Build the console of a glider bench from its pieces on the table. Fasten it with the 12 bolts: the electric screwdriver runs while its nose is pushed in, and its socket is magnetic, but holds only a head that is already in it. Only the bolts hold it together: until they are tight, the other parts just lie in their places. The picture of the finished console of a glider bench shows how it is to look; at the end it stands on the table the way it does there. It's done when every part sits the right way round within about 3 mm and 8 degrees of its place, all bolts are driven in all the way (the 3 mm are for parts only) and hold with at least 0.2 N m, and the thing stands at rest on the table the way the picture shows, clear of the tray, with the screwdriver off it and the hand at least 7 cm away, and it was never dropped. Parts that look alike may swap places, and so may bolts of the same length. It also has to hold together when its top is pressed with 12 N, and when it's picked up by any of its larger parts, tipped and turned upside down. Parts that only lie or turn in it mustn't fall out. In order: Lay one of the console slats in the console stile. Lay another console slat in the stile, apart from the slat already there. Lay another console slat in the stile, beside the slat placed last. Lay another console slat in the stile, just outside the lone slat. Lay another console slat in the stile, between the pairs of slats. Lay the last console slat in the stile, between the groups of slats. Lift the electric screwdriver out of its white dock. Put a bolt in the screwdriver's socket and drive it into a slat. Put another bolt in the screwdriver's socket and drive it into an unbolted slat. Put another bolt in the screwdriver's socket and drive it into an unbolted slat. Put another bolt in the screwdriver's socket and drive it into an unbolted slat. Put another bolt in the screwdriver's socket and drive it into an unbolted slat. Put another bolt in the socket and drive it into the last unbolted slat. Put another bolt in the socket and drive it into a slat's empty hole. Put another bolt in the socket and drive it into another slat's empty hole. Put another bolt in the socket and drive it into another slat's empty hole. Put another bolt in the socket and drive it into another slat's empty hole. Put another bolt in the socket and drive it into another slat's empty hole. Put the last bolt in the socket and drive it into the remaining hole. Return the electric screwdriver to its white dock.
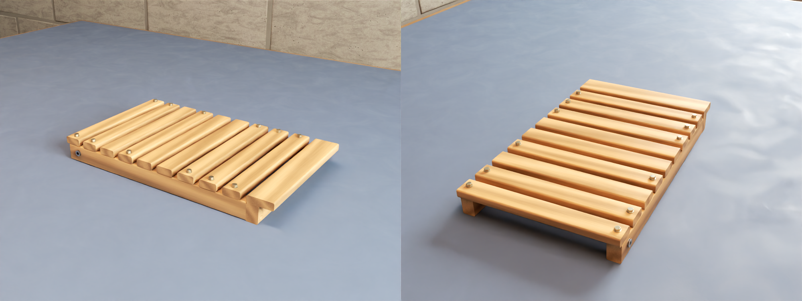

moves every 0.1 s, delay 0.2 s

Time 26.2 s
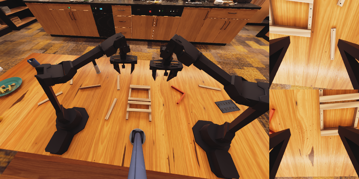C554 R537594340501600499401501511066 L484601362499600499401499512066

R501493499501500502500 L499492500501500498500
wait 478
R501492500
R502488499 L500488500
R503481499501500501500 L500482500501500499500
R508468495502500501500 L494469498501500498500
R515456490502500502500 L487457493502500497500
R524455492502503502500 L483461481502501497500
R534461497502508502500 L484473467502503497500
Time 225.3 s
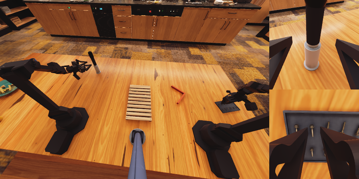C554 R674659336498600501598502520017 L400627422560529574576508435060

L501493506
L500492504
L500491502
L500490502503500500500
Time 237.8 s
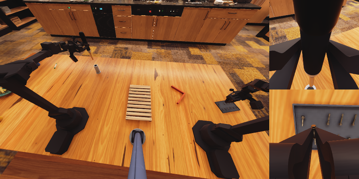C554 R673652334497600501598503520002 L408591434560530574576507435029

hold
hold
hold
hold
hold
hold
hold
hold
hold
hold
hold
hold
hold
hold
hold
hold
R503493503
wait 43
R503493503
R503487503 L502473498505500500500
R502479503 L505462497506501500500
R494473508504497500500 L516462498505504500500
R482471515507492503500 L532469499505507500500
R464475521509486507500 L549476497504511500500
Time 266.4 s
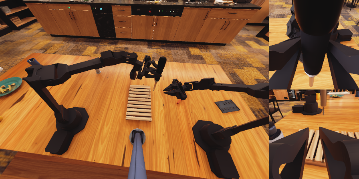C554 R548616338402512487488504599014 L532581339591531472468509406029

R564506528499512476500 L447504541500486494500
R565507525498513476500 L446507539501485495500
R567507523497514476500 L446510535501485495500
R568507520497516476500 L453517529500486496500
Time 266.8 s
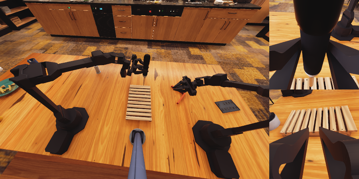C554 R568621347406533495499512599014 L517588355594530485482509402029

R570506518496517477500 L462526521500489496500
R571505514496518477500 L473528513499493496500
R572504511495519478500 L482526506499496497500
R573504508495520478500 L489518502
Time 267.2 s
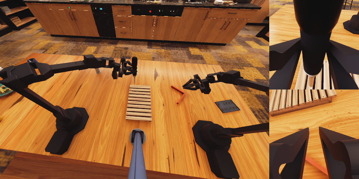C554 R589625353418557506520518596014 L503600366595530499496509400029

R574504505495520479500 L494514501
R574505502494520479500 L496508501499499497500
R574505498494521480503 L497502502
R573505494492521481500 L497499502
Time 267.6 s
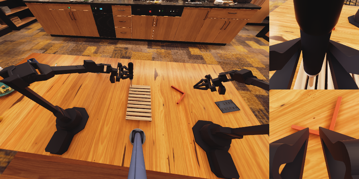C554 R611629355435575515544520588014 L498610368595530501499508400029

R573506491492521481500
R572506488491521482500 L499495501
R572506486491521483500
R571506484490521484500 L501490501501500497500
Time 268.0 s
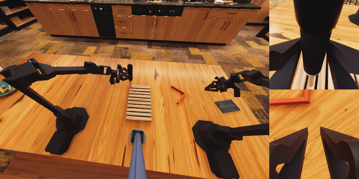C554 R634633352455588518566519573017 L497613368596529502500508400029

R570507481490521484500 L502485501502500497500
R569508476490521484500 L502484500
R567509472490520485500
R565511469490520486500 L502483500502500496500
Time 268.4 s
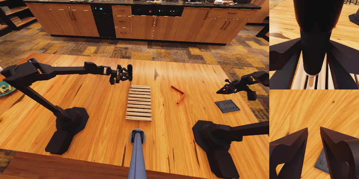C554 R655637346475596515584514552017 L496613368596529502500508400029

R563514468490519487500
R549523471491515489500
R531533476494510492500
R514537483 L502484500
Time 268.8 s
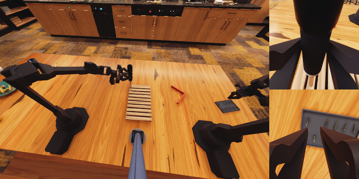C554 R675641336491599506595507531017 L496613368596529502500508400029

R504536487
R501527491
R500520493
R500513494
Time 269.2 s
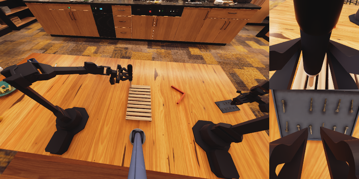C554 R682652329498600501598502522017 L496613368596529502500508400029

R501510495
R501506497
R501504498
hold
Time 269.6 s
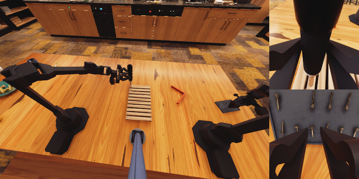C554 R682658327498600501598502522017 L496613368596529502500508400029

hold
R502498500
R503496501501500499500
R503495502
hold
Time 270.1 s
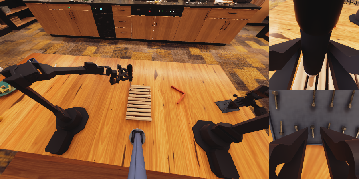C554 R682659327498600501598502522017 L496613368596529502500508400029

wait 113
R502498501501500499492 L501488501501500497500
R501503499 L499495501500500498500
R501507497500499500500 L498500501
R500509495 L497504501
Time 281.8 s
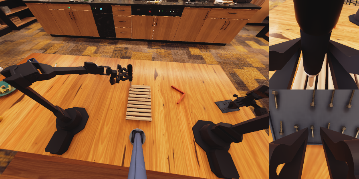C554 R682659327498600501598502522011 L496613368596529502500508400029

R500508495 L497503502
R501506496 L497500502
L498498501
L499497500
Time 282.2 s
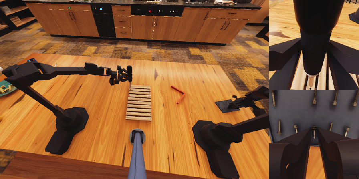C554 R681661326497600501597502523007 L496615368596529502499508400029

R501500500501500499493 L501497500
R502498500
R502497501501500498500 L501495500
L501495500
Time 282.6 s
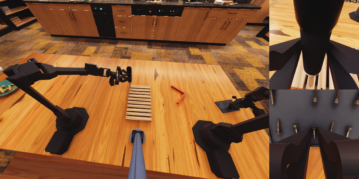C554 R682662325498600501597502523005 L495617368596529502499508400029

L501495500
hold
R502492501 L501491501500500497500
R503483503502500498500 L501486501501500497500
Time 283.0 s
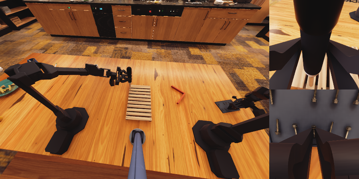C554 R682662325498600501597502523002 L495618368596529502500508400029

R504474503 L501484501502500496500
R505465504 L501484502
R505463504
R504466503
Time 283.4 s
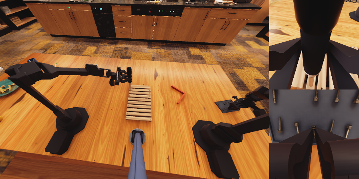C554 R681660325498600501597502523002 L495618368596529502499507400029

R503474502
R502483502502500498500 L501484502
R503489502
R503492503
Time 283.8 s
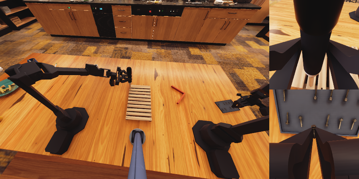C554 R681652325498600501597502523002 L495618368596529502499508400029

R503492503502500498500
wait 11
R504490503
R504482503
R504471503
R505459503503500497500
R503451506503499497500
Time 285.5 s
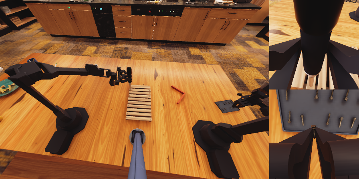C554 R681651325497600501597503523002 L495618368596529502499508400029

R499448516504496497500
R493451530505493498500 L501485502
R485464547506489499500 L500490501500500497500
R479476558506486500500 L500494501
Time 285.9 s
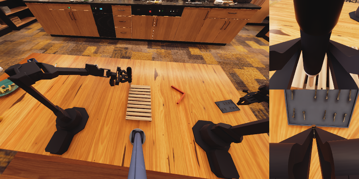C554 R681640326497600501597502524002 L495618368596529502499508400029

R473486565506484501500 L500495501499500498500
R469492567506484501500 L500496501
R464493565507484501500 L500495501
R460493563507485501500 L500495501
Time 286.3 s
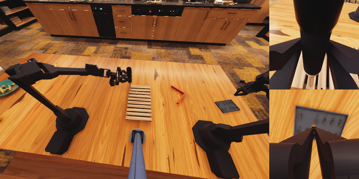C554 R675632341496600506593501537002 L495618368596528501499508400029

R455493560507485501500 L500497500500500499500
R451493557507485502500 L500500499
R447494554507485502500 L499502499501499500500
R445494551507486503500 L499505499501499501500
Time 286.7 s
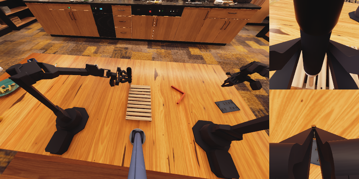C554 R663632360493599510585501553002 L495619368596529501499507400029

R444495548507486503500 L498508498501500502500
R442495545506486503500 L498509499500500503500
R440495541506487503500 L497509500
R436495538506487503500
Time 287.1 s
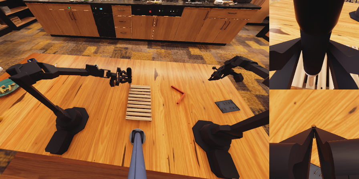C554 R645632375487598513575500566002 L495619368596528502500507400029

R433496534506487504500
R432497531506487504500
R431497527505487504500
R431497523505487504500
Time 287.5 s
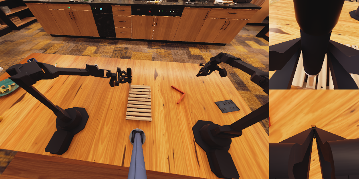C554 R626633386482597515564500577002 L495620368596529502499508400029

R430496519505487504500
R428496516505488505500
R428496513504488505500 L498508501
R427496510504488505500
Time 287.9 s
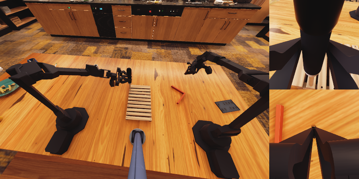C554 R604634393476596515552500585002 L495620368596529502499508400029

R427496506504488505500
R426496501504488505500
R425497496503488505500 L498508500
R425497492503488506500
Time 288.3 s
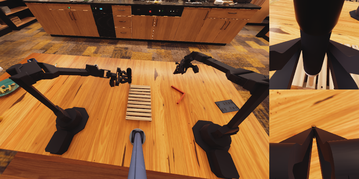C554 R582635395470594513540501592002 L495620368596529502499508400029

R426498488503489506500
R429497485503489506500
R430498482502489506500 L498509500
R431498479502489506500
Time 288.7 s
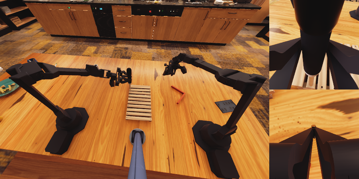C554 R559637392464593509527501596002 L495620368596529502499508400029

R431499477502489506500
R431499475502489506500 L497509500
R432499472502489506500
R435499469501490506500 L497509500
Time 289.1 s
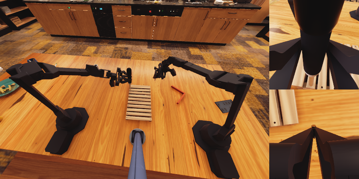C554 R538639385459591504515502599002 L495620368596529502500508400029

R439499468501491506500
R448502470501492505500 L497509500
R465510477501495503500
R481517485 L497509500499499502500
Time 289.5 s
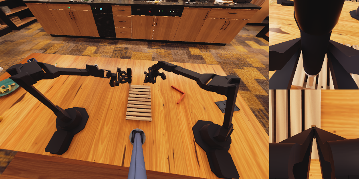C554 R518642375455589499503503600002 L495620368596529502499508400029

R493517493 L497510500
R498516496500500501500
R499510498
R498505498
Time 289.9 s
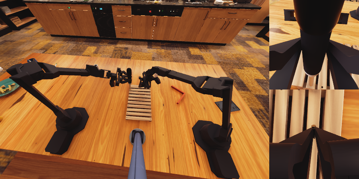C554 R510647368453588497498503600002 L495620368596529502500508400029

R498502498
L498509500
R497499499 L498510500
R497498499
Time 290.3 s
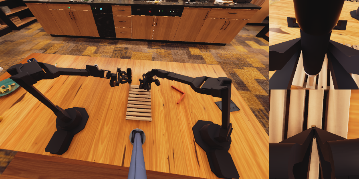C554 R510651367453588496498503600002 L495620368596529502500508400029

R497498499 L498510500
hold
R497498499
hold
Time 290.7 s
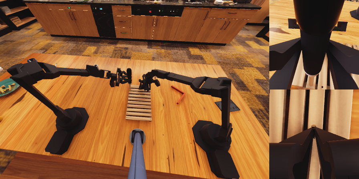C554 R510652367453588496498503600002 L495621368596529502500508400029

R497498500 L498509499
L498510499
hold
R498496500
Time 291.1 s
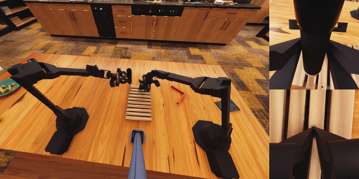C554 R510653366454588496498503600002 L495621368596529502500508400029

R499498500
R500499500501500500500
R501500499
R501501499500500499500
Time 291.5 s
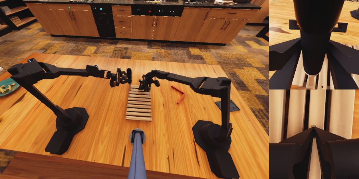C554 R510653367453588496498503600002 L495621368596529502500508400029

hold
R501501498
hold
hold
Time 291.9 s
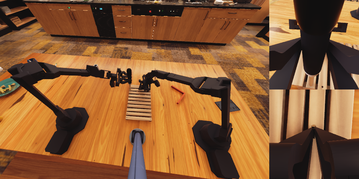C554 R510653367453588496498503600002 L495621368596529502500508400029

hold
R501501498
hold
hold
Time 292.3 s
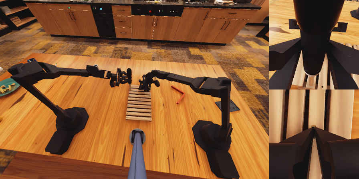C554 R510653367453588496498503600002 L495621368596529502500508400029

L497508499
hold
hold
hold
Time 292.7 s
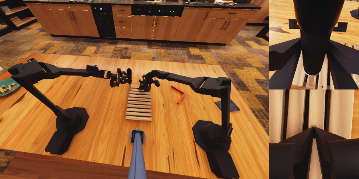C554 R510653367453588496498503600002 L495621368596529502500508400029

hold
hold
hold
L498503500500500501500
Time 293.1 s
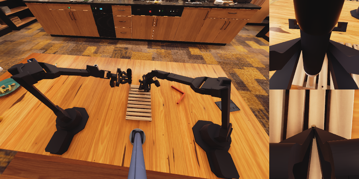C554 R510653367453588496498503600002 L495621368596529502500508400029

L499494501501500500500
L501487501502501498500
L502480501503501497500
L501484501502501497500
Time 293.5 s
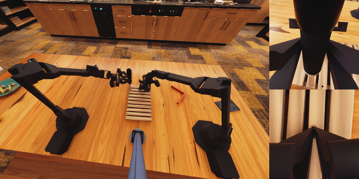C554 R510653367453588496498503600002 L495621368596529503500508400030

L500494499501500499500
L499501499500500500500
L499504499
L498507499499500501500
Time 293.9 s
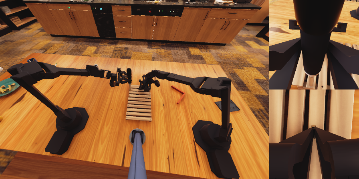C554 R510653367453588496498503600002 L495621368596529502500508400030

L498509499499500502500
L498509499
hold
hold
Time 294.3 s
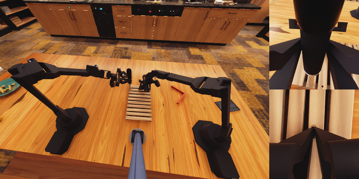C554 R510653367453588496498503600002 L495621368596529502500508400030

hold
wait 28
L499499499500500501500
L501478500502500498500
L503461500503500496500
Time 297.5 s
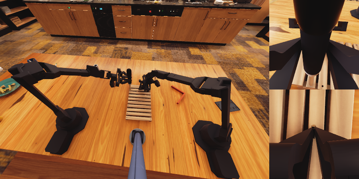C554 R510653367453588496498503600002 L495622368596529502500508400030

L503454501504500496500
L503447501
L502445501
L502449500
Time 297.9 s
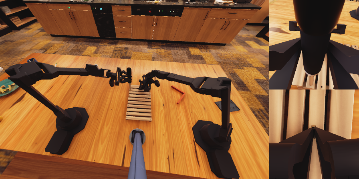C554 R510653367453588496498503600002 L495618368595530502500507400030

L504451498504501496500
R500493499501499500500 L508455497504502496500
R498472502503499502500 L513462495503504497500
R499457499503498504500 L517467494503505497500
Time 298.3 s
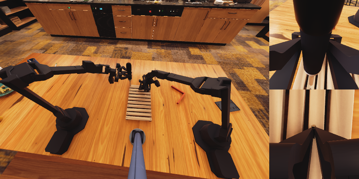C554 R510653367453588496498503600002 L495609368596529502500507400030

R504451490499496507500 L519469493503505497500
R509448480496493511500 L521472491502506497500
R518455465491489515500 L522475490502506498500
R525463454488486518500 L522474489502506497500
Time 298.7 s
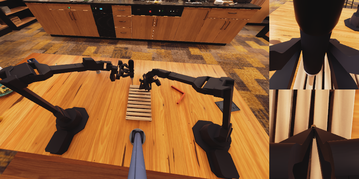C554 R511648364452588493495505600002 L500603366596529498495507400030

R526465446486485524500 L521473488502505497500
R525466443486487529500 L521473488502505497500
R524466444486491534500 L520473487501505497500
R523467450488497537500 L520473487502505497500
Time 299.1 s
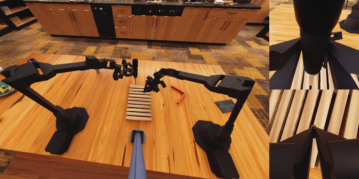C554 R519641350440576473476516596002 L506600363595530492490507401030

R523467459491503538500 L520474487502505497500
R523468470495510538500 L520474486502505497500
R525468480499516536500 L520474486502505498500
R526469489502520532500 L520474485502505497500
